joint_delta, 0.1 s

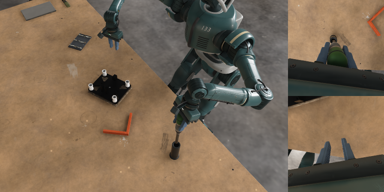R joints 118 62 -124 105 -80 78 13, 439 -330 141, 0 0 -100, 42 -91 0, 30. L joints 98 61 -75 86 -92 98 18, 525 375 283, 25 -3 -97, -13 -99 0, 33. Torso joints 326. Base. Camera 988 813 1256, -34 -52 -78, -83 55 0

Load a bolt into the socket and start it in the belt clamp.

R501501500501499501501500 L512500491498505501499468 B500500500
